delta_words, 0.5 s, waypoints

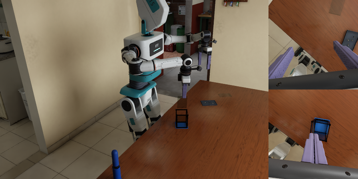R 287 720 1460, 1 99 16, -9 16 -98, 0. L 541 700 1968, 0 100 0, 35 0 -94, 110. Base. Camera 1700, -2 41 91, 100 5 0

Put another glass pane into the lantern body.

R left 2 down 64 near 5 tipaway 4 tipright 1 close 1 B500500500
